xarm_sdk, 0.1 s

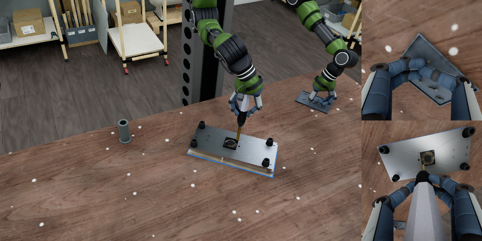R 525 -362 951, 1 1 -100, -87 -50 -1, 19, tips 0 -17 145, 12 20 146, -12 18 146. L 553 126 773, 13 17 -98, -59 -78 -21, 0, tips 0 3 128, 12 -4 130, -12 -5 130. Base. Camera 1071 -1044 1683, -59 44 -68, 59 81 2
right.set_servo_cartesian([524.5, -362.4, 950.9, -179.3, -0.1, -60.3])
right.set_gripper_position(126)
right.move_thumb(0.0, -16.5, 144.6)
right.move_index(11.5, 20.0, 145.7)
right.move_middle(-11.5, 18.4, 145.7)
left.set_servo_cartesian([552.9, 125.8, 773.3, -167.8, 0.0, -37.0])
left.set_gripper_position(0)
left.move_thumb(0.0, 3.4, 127.8)
left.move_index(11.5, -3.9, 130.0)
left.move_middle(-11.5, -4.6, 130.1)
base.move(0.0, 0.0, 0.0)

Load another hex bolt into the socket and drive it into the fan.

right.set_servo_cartesian([524.1, -362.6, 948.6, -179.3, -0.1, -60.3])
right.set_gripper_position(26)
right.move_thumb(0.0, 11.4, 130.5)
right.move_index(11.5, -4.7, 134.9)
right.move_middle(-11.5, -5.2, 135.7)
left.set_servo_cartesian([552.2, 126.6, 781.5, -167.8, 0.1, -37.0])
left.move_thumb(0.0, 3.1, 127.8)
left.move_index(11.5, -2.1, 128.4)
left.move_middle(-11.5, -3.2, 129.3)
base.move(0.0, 0.2, 0.0)
